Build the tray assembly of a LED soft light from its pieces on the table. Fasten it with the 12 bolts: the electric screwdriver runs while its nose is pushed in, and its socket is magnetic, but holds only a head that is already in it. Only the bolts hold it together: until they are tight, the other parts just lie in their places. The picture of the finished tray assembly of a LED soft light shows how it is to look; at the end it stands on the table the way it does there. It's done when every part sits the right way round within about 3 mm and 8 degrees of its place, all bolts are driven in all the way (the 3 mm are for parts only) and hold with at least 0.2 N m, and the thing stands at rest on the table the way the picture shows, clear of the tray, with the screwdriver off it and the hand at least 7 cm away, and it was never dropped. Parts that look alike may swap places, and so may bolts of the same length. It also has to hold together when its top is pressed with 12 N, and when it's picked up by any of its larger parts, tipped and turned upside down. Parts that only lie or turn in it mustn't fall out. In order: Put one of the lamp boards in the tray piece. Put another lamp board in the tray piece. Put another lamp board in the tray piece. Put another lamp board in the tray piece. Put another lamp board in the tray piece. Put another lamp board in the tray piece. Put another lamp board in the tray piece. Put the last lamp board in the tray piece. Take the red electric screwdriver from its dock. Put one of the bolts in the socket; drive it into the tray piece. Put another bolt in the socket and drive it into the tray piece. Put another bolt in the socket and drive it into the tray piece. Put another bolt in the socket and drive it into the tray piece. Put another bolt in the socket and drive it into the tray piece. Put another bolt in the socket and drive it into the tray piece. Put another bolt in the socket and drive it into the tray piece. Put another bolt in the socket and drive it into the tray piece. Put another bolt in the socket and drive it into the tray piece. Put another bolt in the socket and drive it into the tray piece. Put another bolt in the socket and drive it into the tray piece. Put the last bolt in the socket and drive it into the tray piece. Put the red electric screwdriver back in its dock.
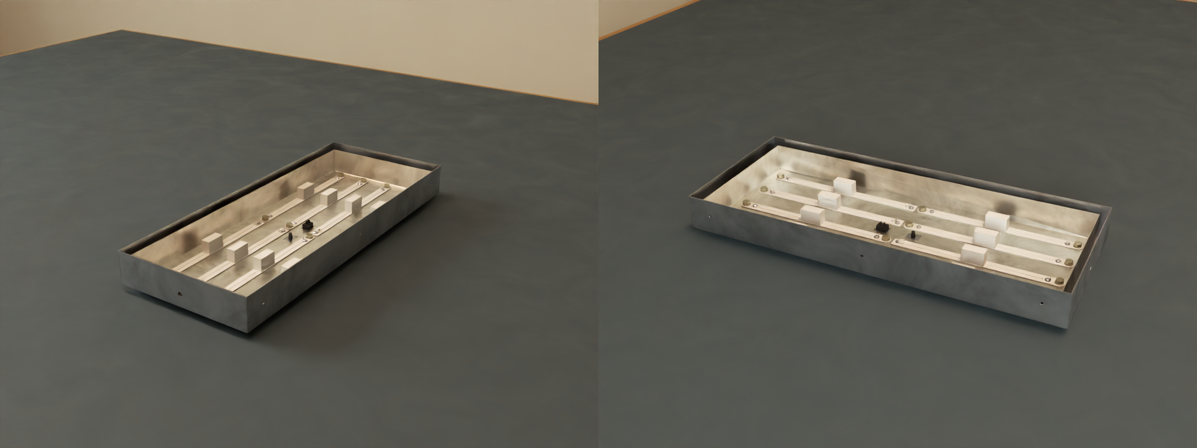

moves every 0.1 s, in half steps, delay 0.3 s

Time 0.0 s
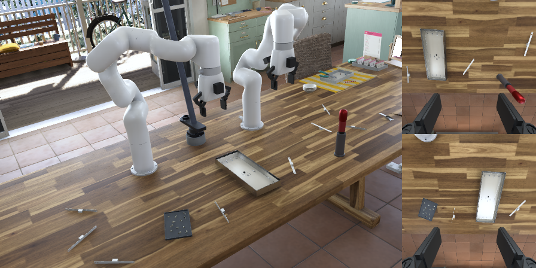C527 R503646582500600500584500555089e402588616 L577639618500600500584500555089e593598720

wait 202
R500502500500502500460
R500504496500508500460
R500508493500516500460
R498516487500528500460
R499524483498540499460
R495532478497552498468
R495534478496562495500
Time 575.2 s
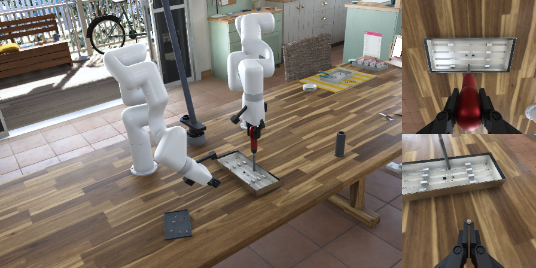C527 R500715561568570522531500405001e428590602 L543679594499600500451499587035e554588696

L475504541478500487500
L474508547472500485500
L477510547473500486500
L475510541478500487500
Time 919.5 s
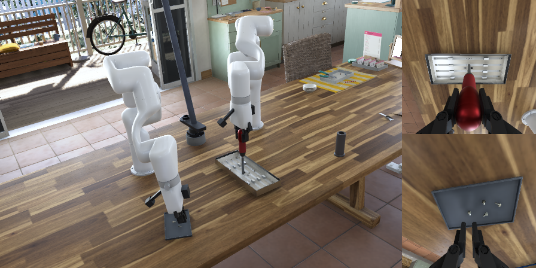C527 R467717513515599500505500600010e430593591 L530679589500600500451500587034e553589689

hold
L501510503
hold
L501508503
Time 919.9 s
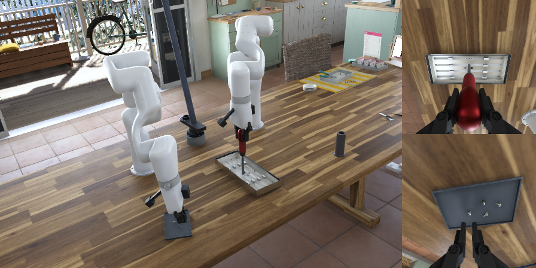C527 R467717513515599500505500600010e430593591 L530679589500600500451500587034e553589689

hold
hold
hold
L501510503
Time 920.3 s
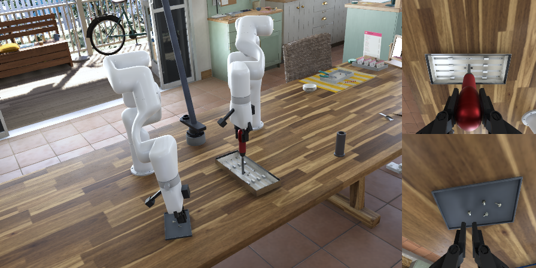C527 R467717513515599500505500600010e430593591 L530679589500600500451500587034e553589689

hold
hold
hold
hold
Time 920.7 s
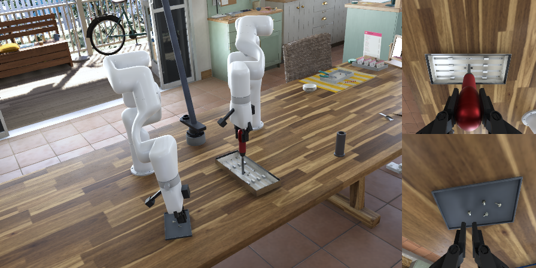C527 R467717513515599500505500600010e430593591 L530680589500600500451500587034e553589690

hold
hold
hold
hold
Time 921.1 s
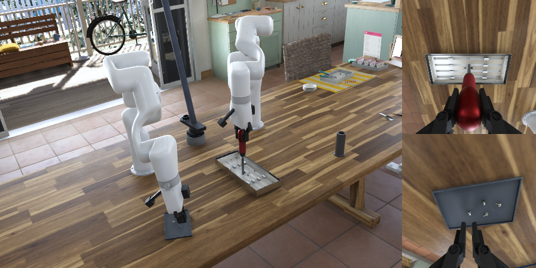C527 R467717513515599500505500600010e430593591 L530680589499600500451500587034e553589690

L499510502
hold
hold
L501508503
